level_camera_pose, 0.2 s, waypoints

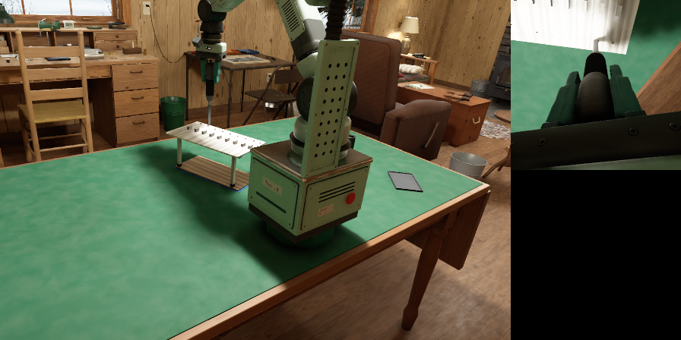R -133 316 1400, 0 100 0, -97 0 26, 34. Camera 1392, 3 42 90, 100 -8 0
R467579600500600500403500526034

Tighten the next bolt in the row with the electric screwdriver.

R466579600500600500403500526000
